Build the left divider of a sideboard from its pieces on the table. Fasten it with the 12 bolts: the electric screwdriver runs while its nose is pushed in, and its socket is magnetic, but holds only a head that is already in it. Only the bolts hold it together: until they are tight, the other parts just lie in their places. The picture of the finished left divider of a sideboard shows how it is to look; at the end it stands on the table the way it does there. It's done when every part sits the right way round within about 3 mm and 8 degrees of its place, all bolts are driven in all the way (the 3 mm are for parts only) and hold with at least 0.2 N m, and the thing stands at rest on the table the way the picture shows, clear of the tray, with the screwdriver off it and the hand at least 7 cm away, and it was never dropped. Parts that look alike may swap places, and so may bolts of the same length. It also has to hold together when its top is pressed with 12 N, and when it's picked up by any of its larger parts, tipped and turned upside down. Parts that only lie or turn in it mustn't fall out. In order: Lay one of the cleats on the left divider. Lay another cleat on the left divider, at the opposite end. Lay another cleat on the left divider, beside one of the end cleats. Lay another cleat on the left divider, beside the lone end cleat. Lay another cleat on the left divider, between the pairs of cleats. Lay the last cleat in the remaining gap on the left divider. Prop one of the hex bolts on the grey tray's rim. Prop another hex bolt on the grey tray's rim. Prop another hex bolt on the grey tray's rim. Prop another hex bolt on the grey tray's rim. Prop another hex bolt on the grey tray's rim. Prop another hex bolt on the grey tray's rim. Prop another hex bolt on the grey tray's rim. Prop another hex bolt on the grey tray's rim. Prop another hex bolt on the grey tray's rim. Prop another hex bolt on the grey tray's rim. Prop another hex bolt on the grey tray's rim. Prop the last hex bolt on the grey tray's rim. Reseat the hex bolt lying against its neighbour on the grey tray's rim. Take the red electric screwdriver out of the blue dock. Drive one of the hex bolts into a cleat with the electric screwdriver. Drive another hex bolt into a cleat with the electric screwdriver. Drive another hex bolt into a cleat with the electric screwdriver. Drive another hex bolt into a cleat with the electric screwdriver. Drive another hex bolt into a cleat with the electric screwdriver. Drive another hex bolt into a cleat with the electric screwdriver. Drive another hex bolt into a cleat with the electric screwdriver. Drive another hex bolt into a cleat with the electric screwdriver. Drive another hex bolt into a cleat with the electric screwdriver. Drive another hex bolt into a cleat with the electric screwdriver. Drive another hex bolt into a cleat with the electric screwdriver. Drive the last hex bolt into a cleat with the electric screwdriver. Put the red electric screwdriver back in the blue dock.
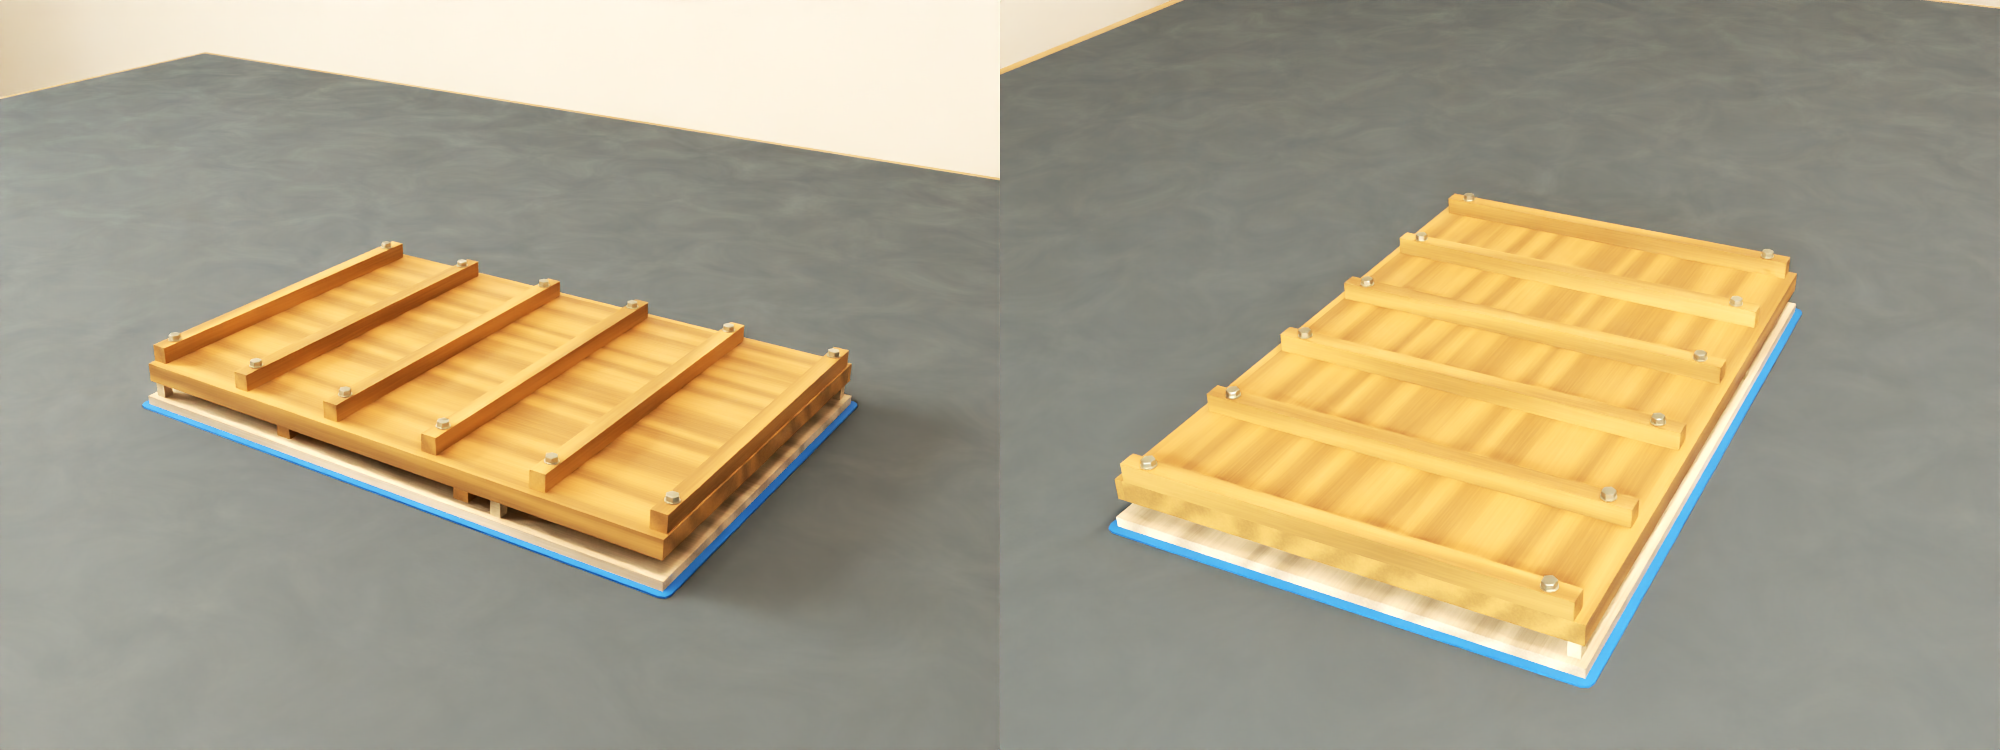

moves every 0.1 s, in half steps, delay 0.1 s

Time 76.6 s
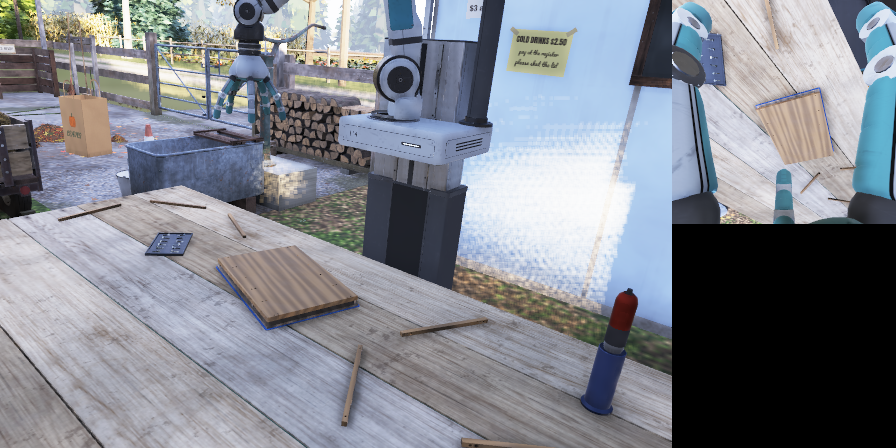C520 R446546580500600500575500434158t500410647i585472647m553573647r447573647l415472647e533430583

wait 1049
Ri502500499l498500499
Ri509497496l491497496
Ri513496493l487496493
Ri517494490l483494490
Ri513496492l487496492
Ri512496491l488496491
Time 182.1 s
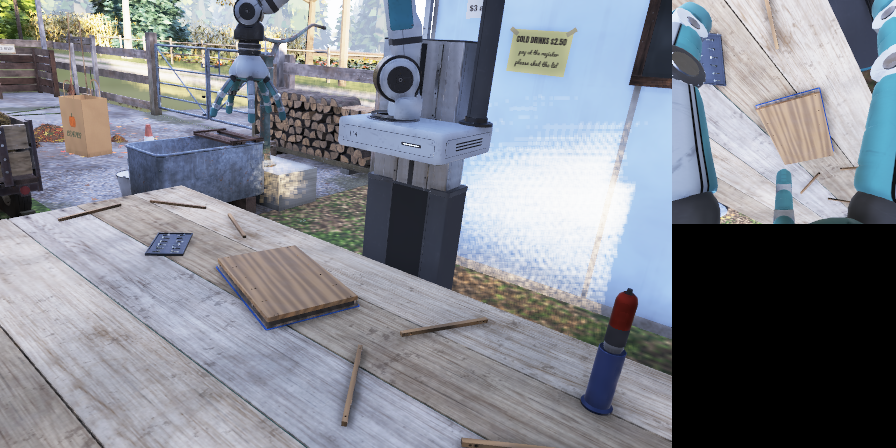C520 R446546580500600500575500434158t500410647i597469641m553573647r447573647l403469641e533430583

Ri510497492l490497492
Ri508497493l492497493
hold
hold
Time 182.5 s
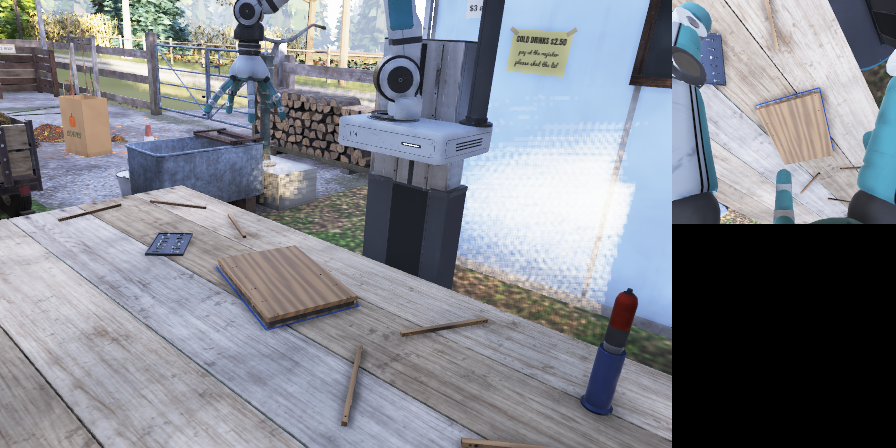C520 R446546580500600500575500434158t500410647i609465632m553573647r447573647l391465632e533430583

R500494500500506500500t500502500m499498500r501498500
R499480503500522500500t500506500m496495500r504495500
R495476504500542500500t500509500m495493500r505493500
R490500508500568500500t500510500m494492500r506492500
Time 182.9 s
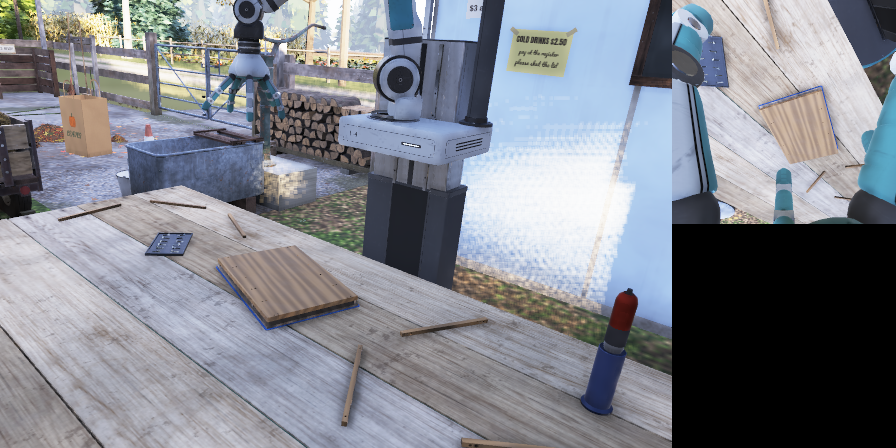C520 R446544581500600500570500428158t500412647i612463629m551570647r449570647l388463629e534430583

R486528509500588500500t500510500m494492500r506492500
R486542507500594500500t500508500m494491500r506491500
R486544507500596500500t500506500m494491500r506491500
R488546508500596500500t500505500m494491500r506491500
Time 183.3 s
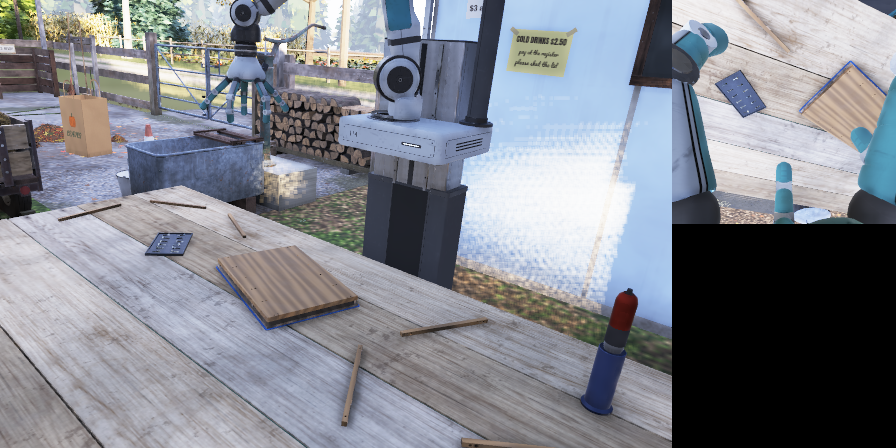C520 R443548582500600500516500401134t500425647i612463629m544560647r456560647l388463629e529431584

R488546508500596500500t500505500m493491500r507491500
R486546509500596500500t500507500m493491500r507491500
R484544510501596502500t500508500m493491500r507491500
R484542510501594502500t500508500m493491500r507491500
